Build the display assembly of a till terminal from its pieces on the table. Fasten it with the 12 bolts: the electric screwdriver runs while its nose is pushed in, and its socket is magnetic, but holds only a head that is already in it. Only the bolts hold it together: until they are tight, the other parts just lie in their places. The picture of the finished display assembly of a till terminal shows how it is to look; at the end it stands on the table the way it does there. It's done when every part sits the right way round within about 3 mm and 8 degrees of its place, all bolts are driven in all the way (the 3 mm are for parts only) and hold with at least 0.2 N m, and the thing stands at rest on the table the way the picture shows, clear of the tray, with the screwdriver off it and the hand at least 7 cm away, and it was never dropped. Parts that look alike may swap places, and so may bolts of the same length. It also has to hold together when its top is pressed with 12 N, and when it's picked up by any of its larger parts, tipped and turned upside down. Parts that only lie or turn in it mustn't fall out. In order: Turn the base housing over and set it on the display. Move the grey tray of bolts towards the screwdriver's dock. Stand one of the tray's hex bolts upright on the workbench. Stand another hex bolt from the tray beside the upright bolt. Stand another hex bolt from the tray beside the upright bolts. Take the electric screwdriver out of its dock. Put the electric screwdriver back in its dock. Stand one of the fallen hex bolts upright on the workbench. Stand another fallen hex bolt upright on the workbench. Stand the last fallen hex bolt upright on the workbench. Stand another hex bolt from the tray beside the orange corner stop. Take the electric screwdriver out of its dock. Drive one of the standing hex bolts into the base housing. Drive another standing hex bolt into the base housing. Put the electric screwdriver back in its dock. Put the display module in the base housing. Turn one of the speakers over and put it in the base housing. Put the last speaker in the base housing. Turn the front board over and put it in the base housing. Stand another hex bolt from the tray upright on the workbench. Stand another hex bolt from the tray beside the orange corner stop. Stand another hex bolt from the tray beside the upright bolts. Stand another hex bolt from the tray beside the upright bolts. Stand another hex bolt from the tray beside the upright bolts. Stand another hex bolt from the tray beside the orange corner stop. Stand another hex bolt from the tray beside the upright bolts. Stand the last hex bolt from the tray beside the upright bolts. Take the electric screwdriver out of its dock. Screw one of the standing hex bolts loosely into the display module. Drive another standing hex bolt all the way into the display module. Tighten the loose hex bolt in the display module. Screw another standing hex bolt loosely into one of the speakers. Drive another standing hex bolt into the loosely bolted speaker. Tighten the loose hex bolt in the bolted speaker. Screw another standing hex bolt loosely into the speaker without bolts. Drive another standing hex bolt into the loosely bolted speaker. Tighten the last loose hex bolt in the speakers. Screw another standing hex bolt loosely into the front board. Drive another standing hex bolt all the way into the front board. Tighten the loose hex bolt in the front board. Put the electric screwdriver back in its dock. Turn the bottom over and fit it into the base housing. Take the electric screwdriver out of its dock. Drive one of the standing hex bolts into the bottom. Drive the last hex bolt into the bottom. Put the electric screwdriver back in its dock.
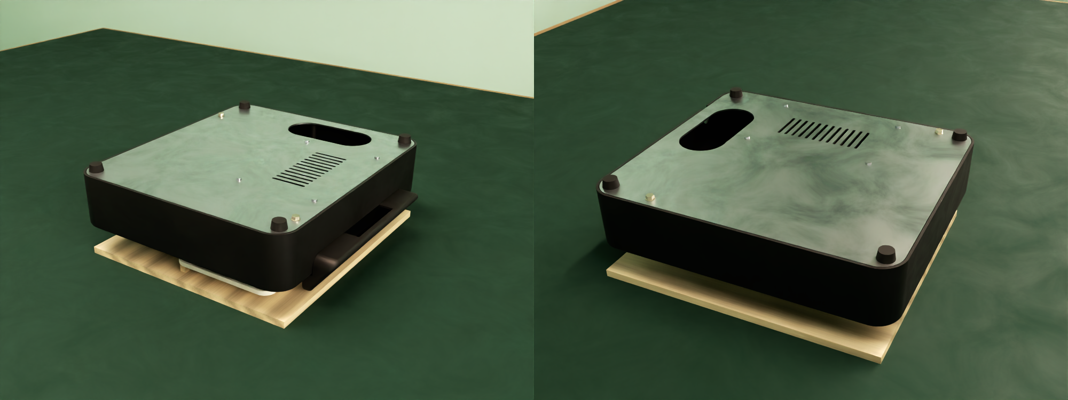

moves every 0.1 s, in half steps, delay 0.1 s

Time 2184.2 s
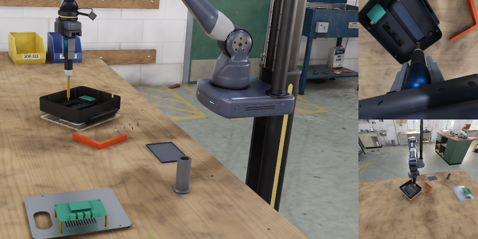C520 R410606687500600500561499421035e489531710

hold
hold
hold
hold
hold
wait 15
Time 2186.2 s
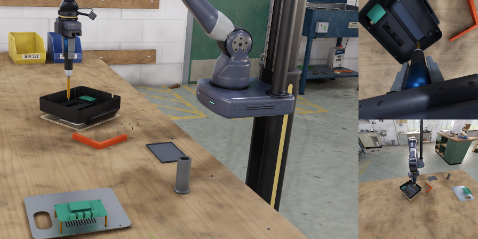C520 R410606687500600500561499421035e489531710

hold
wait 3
R502502502
R500512502
R500526502
R502544500
